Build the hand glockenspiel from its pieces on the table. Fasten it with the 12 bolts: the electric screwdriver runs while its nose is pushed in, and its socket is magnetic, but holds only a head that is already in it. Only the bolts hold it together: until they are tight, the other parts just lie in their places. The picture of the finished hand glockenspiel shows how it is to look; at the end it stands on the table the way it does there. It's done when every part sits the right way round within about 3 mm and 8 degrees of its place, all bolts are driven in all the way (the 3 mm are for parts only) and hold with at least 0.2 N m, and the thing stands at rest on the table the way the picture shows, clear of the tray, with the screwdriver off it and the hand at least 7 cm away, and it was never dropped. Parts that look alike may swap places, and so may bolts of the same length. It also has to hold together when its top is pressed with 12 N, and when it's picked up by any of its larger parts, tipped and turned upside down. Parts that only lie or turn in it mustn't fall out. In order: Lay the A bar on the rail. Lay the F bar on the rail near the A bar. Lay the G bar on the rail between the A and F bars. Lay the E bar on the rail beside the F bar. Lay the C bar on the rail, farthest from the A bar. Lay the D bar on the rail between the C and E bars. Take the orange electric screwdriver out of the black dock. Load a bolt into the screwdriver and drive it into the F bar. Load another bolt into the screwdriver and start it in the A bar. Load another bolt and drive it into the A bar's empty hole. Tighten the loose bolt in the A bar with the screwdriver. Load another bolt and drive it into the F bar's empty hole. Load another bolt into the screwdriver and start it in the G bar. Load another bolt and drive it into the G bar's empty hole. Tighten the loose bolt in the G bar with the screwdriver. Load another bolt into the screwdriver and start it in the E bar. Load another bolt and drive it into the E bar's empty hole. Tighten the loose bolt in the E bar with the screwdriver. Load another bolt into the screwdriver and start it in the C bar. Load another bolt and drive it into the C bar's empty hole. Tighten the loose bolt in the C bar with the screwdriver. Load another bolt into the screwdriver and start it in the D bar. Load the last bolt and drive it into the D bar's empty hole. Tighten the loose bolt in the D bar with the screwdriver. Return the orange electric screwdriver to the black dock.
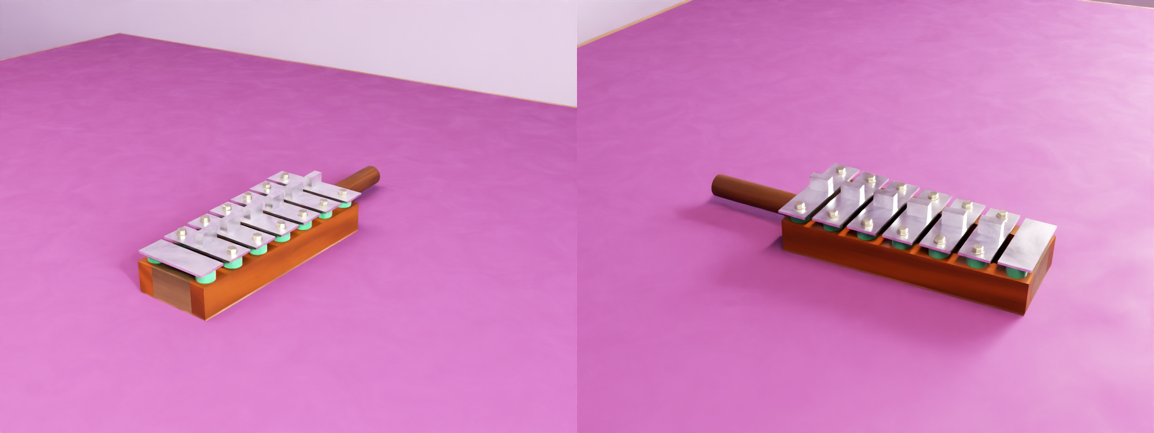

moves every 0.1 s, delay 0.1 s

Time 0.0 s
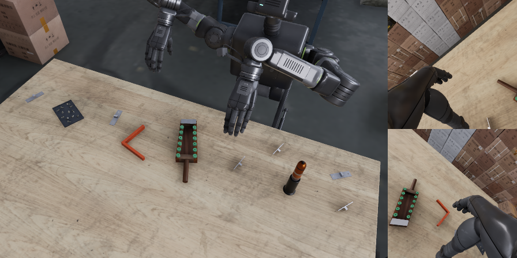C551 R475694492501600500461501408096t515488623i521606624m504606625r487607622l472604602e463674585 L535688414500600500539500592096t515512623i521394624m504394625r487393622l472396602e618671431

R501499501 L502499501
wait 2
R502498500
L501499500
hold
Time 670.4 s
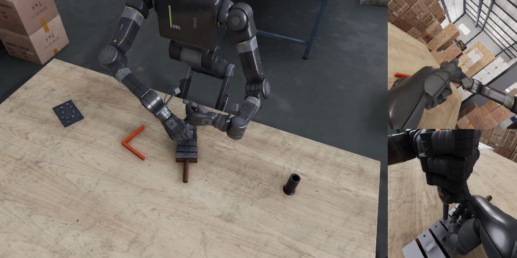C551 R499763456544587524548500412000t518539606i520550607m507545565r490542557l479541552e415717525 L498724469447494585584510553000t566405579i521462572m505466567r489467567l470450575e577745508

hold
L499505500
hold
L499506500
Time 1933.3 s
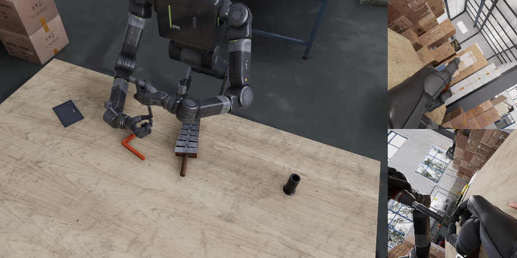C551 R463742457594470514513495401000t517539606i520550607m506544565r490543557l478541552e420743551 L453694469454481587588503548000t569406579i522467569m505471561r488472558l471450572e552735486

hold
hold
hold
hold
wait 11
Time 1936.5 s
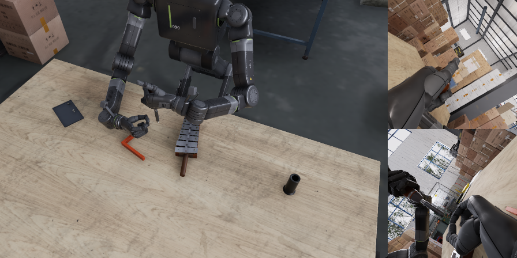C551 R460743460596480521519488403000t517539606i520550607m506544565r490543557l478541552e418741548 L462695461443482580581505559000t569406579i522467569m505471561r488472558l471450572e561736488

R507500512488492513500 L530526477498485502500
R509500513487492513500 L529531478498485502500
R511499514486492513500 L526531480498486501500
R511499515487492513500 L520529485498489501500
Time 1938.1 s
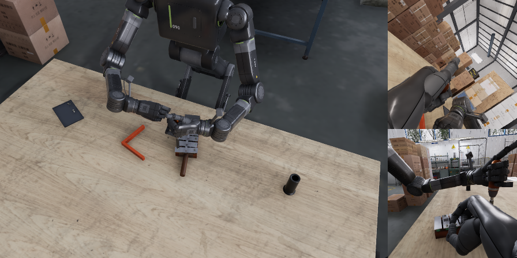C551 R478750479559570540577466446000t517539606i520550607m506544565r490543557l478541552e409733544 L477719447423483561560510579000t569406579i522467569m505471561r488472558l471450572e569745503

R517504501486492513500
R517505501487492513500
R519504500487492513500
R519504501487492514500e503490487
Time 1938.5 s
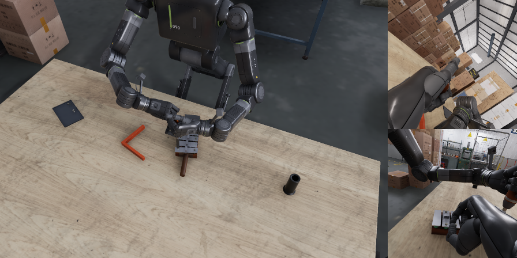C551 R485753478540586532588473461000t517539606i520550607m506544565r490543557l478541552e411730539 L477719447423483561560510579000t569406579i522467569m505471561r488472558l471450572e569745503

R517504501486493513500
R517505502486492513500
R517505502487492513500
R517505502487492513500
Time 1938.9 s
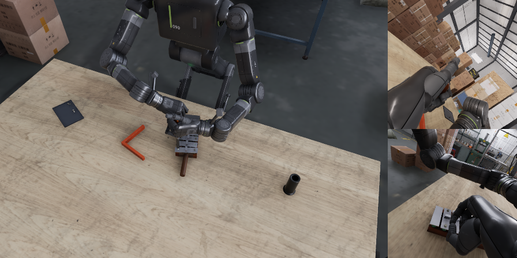C551 R491756478519597518596485476000t517539606i520550607m506544565r490543557l478541552e413727534 L477719447423483561560510579000t569406579i522467569m505471561r488472558l471450572e569745503

R517504500487493513500
R516505494489494511500
R516506488491495509500
R513509485494496506500
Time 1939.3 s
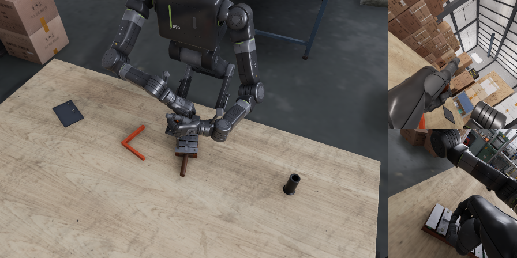C551 R497759474503600504599498486000t517539606i520550607m506544565r490543557l478541552e418724528 L477719447423483561560510579000t569406579i522467569m505471561r488472558l471450572e569745503

R510509485
R506507489
R503504494499500500500
hold
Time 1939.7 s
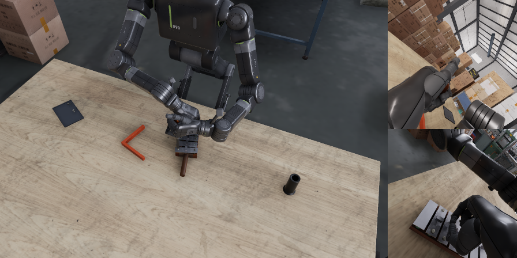C551 R500762469500600501599500488000t517539606i520550607m506544565r490543557l478541552e423723525 L477719447423483561560510579000t569406579i522467569m505471561r488472558l471450572e569745502

hold
hold
hold
hold
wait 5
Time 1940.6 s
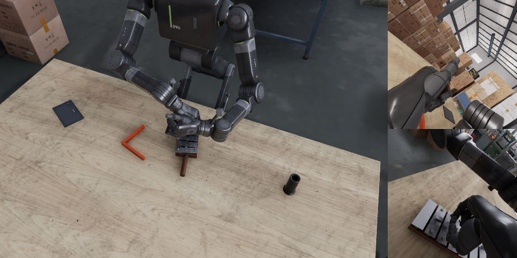C551 R500762469500600500599500488000t517539606i520550607m506544565r490543557l478541552e423723525 L477719447423483561560510579000t569406579i522467569m505471561r488472558l471450572e569745503

hold
hold
R500499501
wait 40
L499500502
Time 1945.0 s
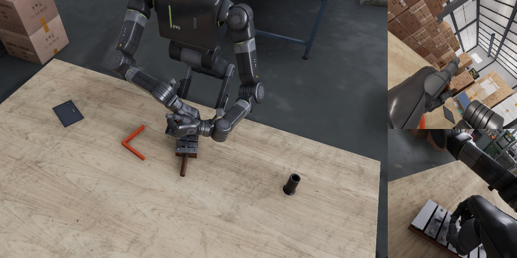C551 R500762469500600500599500488000t517539606i520550607m506544565r490543557l478541552e424723525 L477719447423483561560510579000t569406579i522467569m505471561r488472558l471450572e569745503

L499501502
L499501501
L499500500
L499500500
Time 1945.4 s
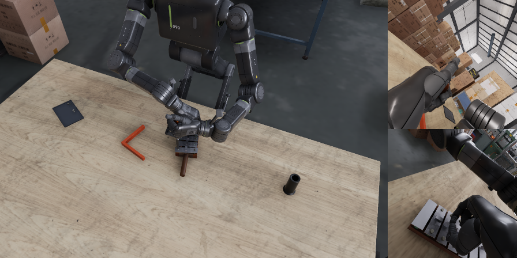C551 R500762469500600500599500488000t517539606i520550607m506544565r490543557l478541552e424723525 L477720447423483561560510579000t569406579i522467569m505471561r488472558l471450572e569745503

hold
L500498501
L501497502e504498499
L501498503
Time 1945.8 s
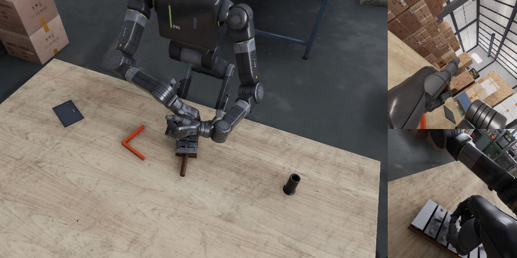C551 R500762469500600500599500488000t517539606i520550607m506544565r490543557l478541552e424723525 L477720447423483561560510579000t569406579i522467569m505471561r488472558l471450572e569745503

L500499504
hold
L498498502
L497499501
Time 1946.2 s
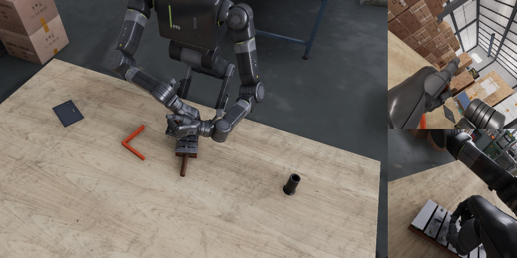C551 R500762469500600500599500488000t517539606i520550607m506544565r490543557l478541552e424723525 L477720448423483561560510579000t569406579i522467569m505471561r488472558l471450572e569745503

L497499500
hold
L500498500
L500498501
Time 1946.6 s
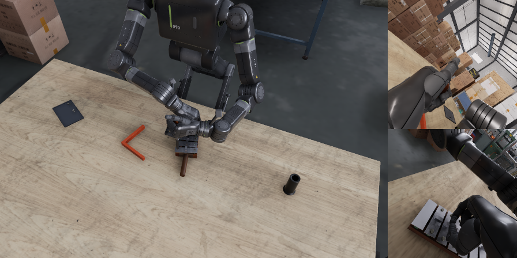C551 R500762469500600500599500488000t517539606i520550607m506544565r490543557l478541552e424723525 L476720447423483561560509579000t569406579i522467569m505471561r488472558l471450572e569745502

L500499502
hold
hold
hold
L500499501
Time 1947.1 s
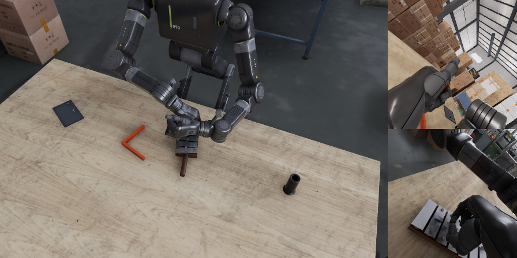C551 R500762469500600500599500488000t517539606i520550607m506544565r490543557l478541552e424723525 L477720448423483561560510579000t569406579i522467569m505471561r488472558l471450572e569745503

hold
hold
hold
hold
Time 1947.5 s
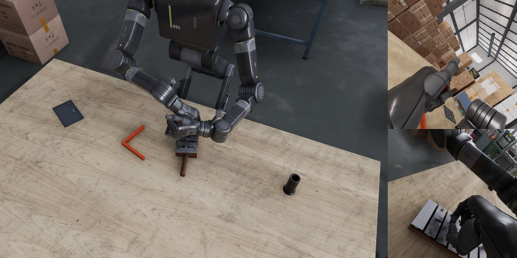C551 R500762469500600500599500488000t517539606i520550607m506544565r490543557l478541552e424723525 L477720447423483561560510579000t569406579i522467569m505471561r488472558l471450572e569745503

hold
hold
hold
hold
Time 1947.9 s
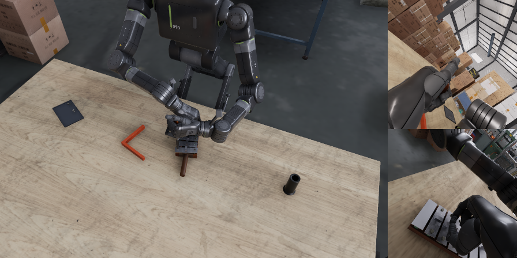C551 R500762469500600500599500488000t517539606i520550607m506544565r490543557l478541552e424723525 L477720447423483561560510579000t569406579i522467569m505471561r488472558l471450572e569745503

hold
hold
hold
hold
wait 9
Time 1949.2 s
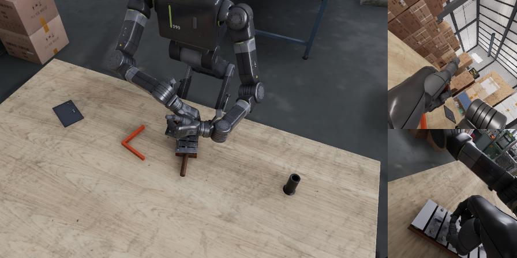C551 R500762469500600500599500488000t517539606i520550607m506544565r490543557l478541552e424723525 L477720447423483561560510579000t569406579i522467569m505471561r488472558l471450572e569745503

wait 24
L500498503
hold
L500499503
L500499503
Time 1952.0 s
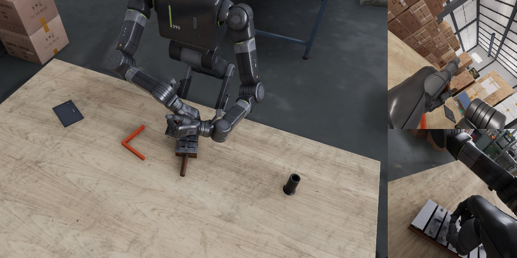C551 R500762469500600500599500488000t517539606i520550607m506544565r490543557l478541552e424723525 L477720448423483561560510579000t569406579i522467569m505471561r488472558l471450572e569745503

L499498504
L499498504
hold
L500498502
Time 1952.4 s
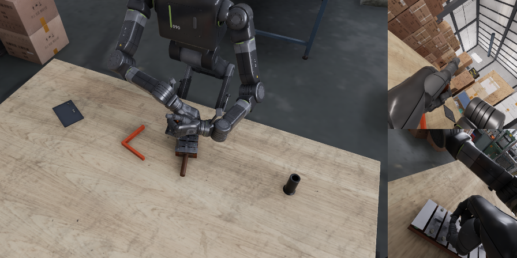C551 R500762469500600500599500488000t517539606i520550607m506544565r490543557l478541552e424723525 L477720449423483561560510579000t569406579i522467569m505471561r488472558l471450572e570745504

L500499502
L500500502
L499501501
L499501501
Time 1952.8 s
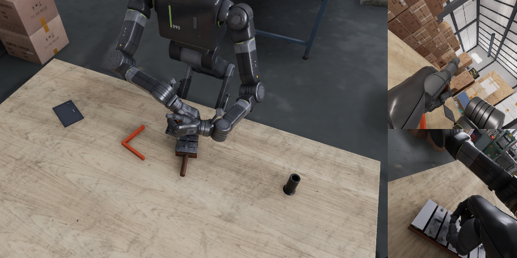C551 R500762469500600500599500488000t517539606i520550607m506544565r490543557l478541552e424723525 L477721449423483561560510579000t569406579i522467569m505471561r488472558l471450572e570745504

L499501500
L500500501
L501500501
L501499502
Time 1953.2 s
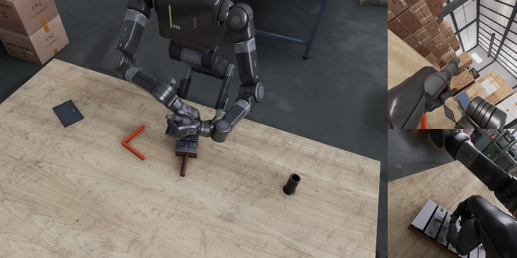C551 R500762469500600500599500488000t517539606i520550607m506544565r490543557l478541552e424723525 L477721449423483561560510579000t569406579i522467569m505471561r488472558l471450572e569745504

L500499502
L499499502
L498499502
L497499502
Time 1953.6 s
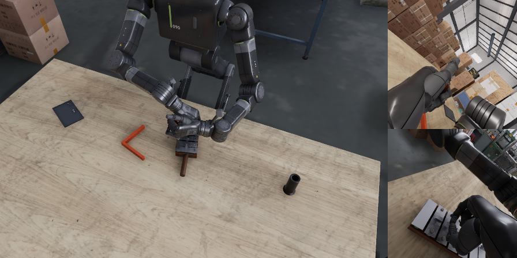C551 R500762469500600500599500488000t517539606i520550607m506544565r490543557l478541552e424723525 L477721449423483561560510579000t569406579i522467569m505471561r488472558l471450572e569745504

L497499501
L498499500
L500499500
hold
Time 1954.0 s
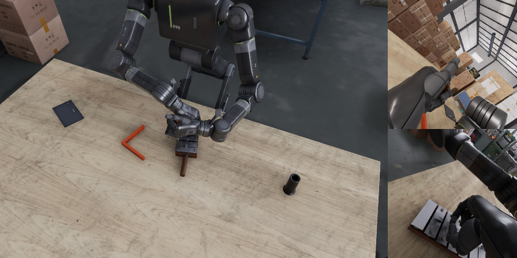C551 R500762469500600500599500488000t517539606i520550607m506544565r490543557l478541552e424723525 L477721449422483561560509579000t569406579i522467569m505471561r488472558l471450572e569745504

L501499501
hold
hold
L500500502
hold
hold
L499500501
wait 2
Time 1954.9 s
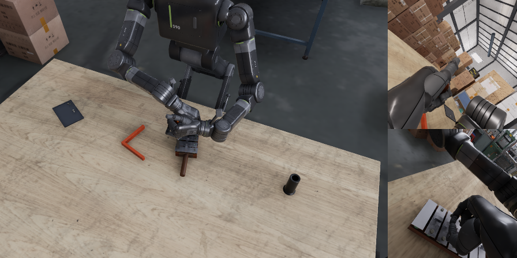C551 R500762469500600500599500488000t517539606i520550607m506544565r490543557l478541552e424723525 L477721449422483561560510579000t569406579i522467569m505471561r488472558l471450572e569745504

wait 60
R500501501 L499501502
R500502501 L499503502
R500503501 L499505502
R499503500 L500506501
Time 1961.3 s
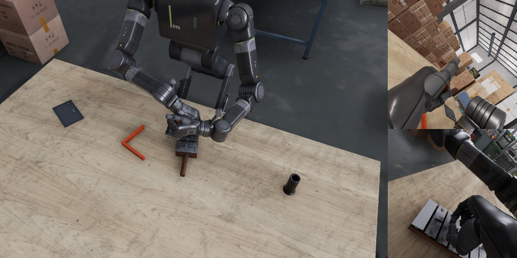C551 R501763469500600500599500488000t517539606i520550607m506544565r490543557l478541552e424723525 L477722449422484561560510579000t569406579i522467569m505471561r488472558l471450572e569745504

R499504500 L499505501
R500504500 L499505500
R500504500
L499504501
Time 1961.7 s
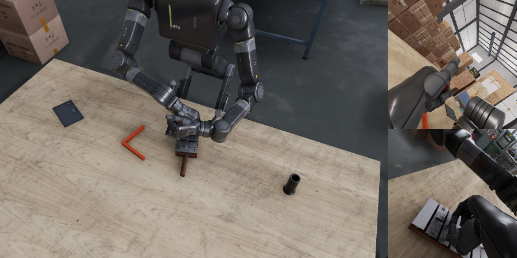C551 R501765469500600500599500488000t517539605i520549606m506544565r490543557l478541552e424723525 L477723449422484561560510579000t569406579i522467569m505471561r489472558l471450572e569745504

R499503501i500498499
hold
L500504500
hold
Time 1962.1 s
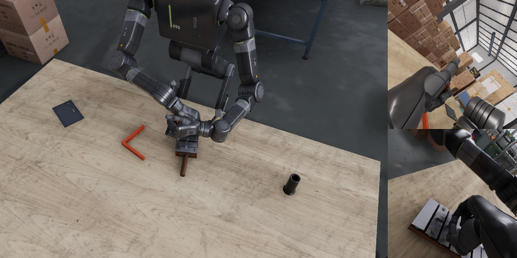C551 R501765469500600500599500488000t517539605i520549606m506544565r490543557l478541552e424724525 L477723449422484561560510579000t569406579i522467569m505471561r489472558l471450572e569746504

L500504500
L500505500
hold
hold
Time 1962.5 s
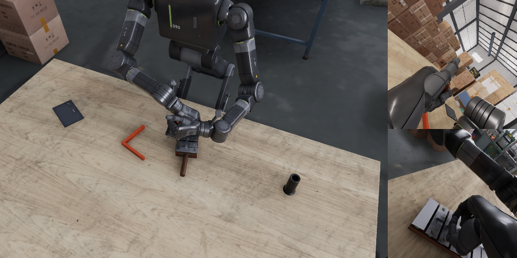C551 R501765469500600500599500488000t517539605i520549606m506544565r490543557l478541552e424724525 L477723449422484561560510579000t569406579i522467569m505471561r489472558l471450572e569746504

L499505500
hold
L499505500
hold
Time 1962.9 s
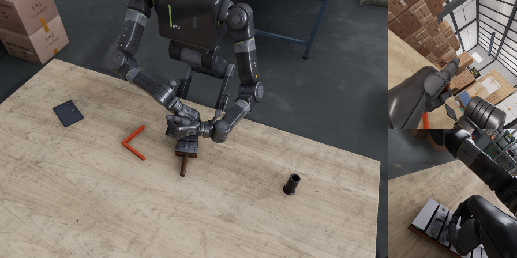C551 R501765469500600500599500488000t517539605i520549606m506544565r490543557l478541552e424724525 L477723449422484561560510579000t569406579i522467569m505471561r489472558l471450572e569746504

hold
L500505499
hold
L500504500
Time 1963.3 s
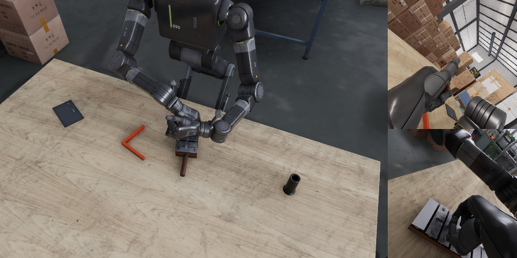C551 R501765469500600500599500488000t517539605i520549606m506544565r490543557l478541552e424724525 L477723449422484561560510579000t569406579i522467569m505471561r489472558l471450572e569746504

hold
hold
hold
hold
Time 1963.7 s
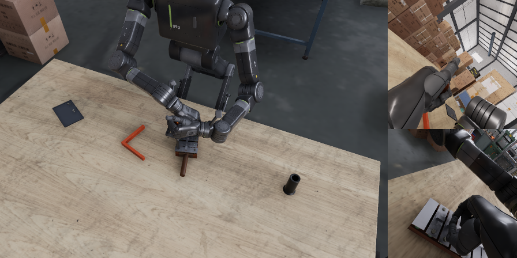C551 R501765469500600500599500488000t517539605i520549606m506544565r490543557l478541552e424724525 L477724449422484561560510579000t569406579i522467569m505471561r489472558l471450572e569746504

hold
hold
hold
hold
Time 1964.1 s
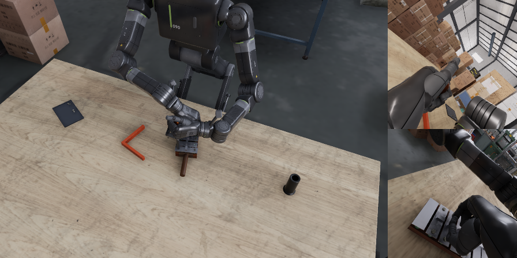C551 R501765469500600500599500488000t517539605i520549606m506544565r490543557l478541552e424724525 L477724449422484561560510579000t569407579i522467569m505471561r489472558l471450573e569746504

hold
hold
hold
hold
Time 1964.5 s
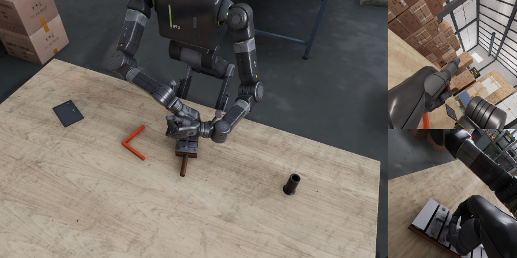C551 R501765469500600500599500488000t517539605i520549606m506544565r490543557l478541552e424724525 L477724449422484561560510579000t569407579i522467569m505471561r489472558l471450573e569746504

hold
L499501500
L499498500
L499494501
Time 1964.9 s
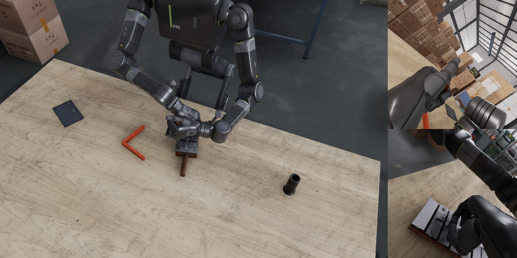C551 R501765469500600500599500488000t517539605i520549606m506544565r490543557l478541552e424724525 L477723449422484561560510579000t569407579i522467569m505471561r489472558l471450573e569746504

L500490501
L503486501
L507483501
R498502501 L513489500
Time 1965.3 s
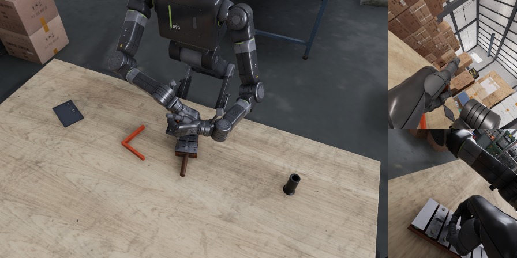C551 R501765469500600500599500488000t517539605i520550606m506544565r490543557l478541552e424724525 L478719449423483561560510579000t569407579i522467569m505471561r488472558l471450572e570745504

L520494498e515495500
L527497496
L530498496
L527500498
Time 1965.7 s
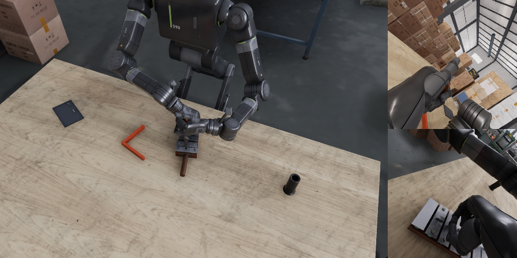C551 R501765469500600500599500488000t517539605i520550606m506544565r490543557l478541552e424724525 L488718447422483561560510579000t569407579i522467569m505471561r488472558l471450572e577743504

L520502499
L511503500
L503503501
hold
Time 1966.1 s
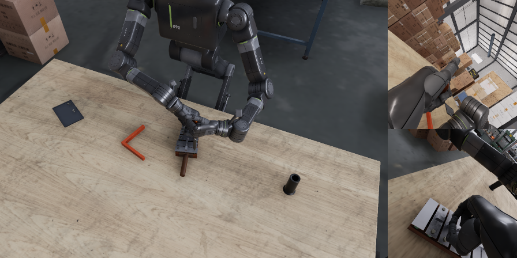C551 R501765469500600500599500488000t517539605i520550606m506544565r490543557l478541552e424724525 L494719447422483561560510579000t569407579i522467569m505471561r488472558l471450572e579743506

L499500501
hold
hold
hold
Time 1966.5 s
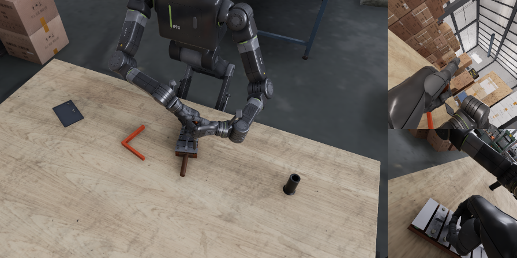C551 R501765469500600500599500488000t517539605i520550606m506544565r490543557l478541552e424724525 L494719447423483561560510579000t569407579i522467569m505471561r488472558l471450572e579743506

hold
hold
hold
hold
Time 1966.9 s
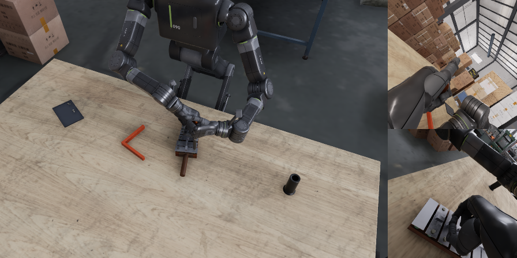C551 R501765469500600500599500488000t517539605i520550606m506544565r490543557l478541552e424724525 L494719447423483561560510579000t569407579i522467569m505471561r488472558l471450572e579743506

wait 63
L500499501
L500500501
L500501501
L500502502
L500502501
L499502501
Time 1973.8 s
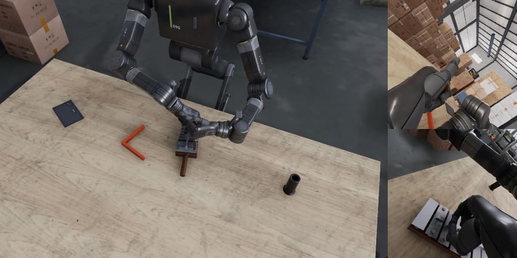C551 R501765469500600500599500488000t517539605i520550606m506544565r490543557l478541552e424724525 L494721447423483561560510579000t569407579i522467569m505471561r488472558l471450572e579743506

L499502501
L499504501
L499505502
L499506502
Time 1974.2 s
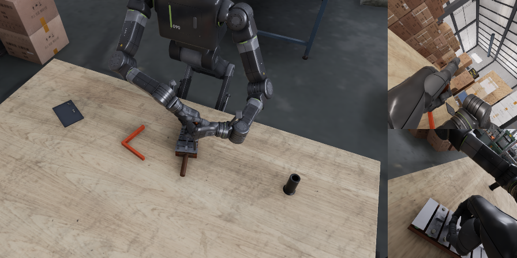C551 R501765469500600500599500488000t517539605i520550606m506544565r490543557l478541552e424724525 L494721447423483561560510579000t569407579i522467569m505471561r488472558l471450572e579743506

L499506501
L499506501
hold
L499506501
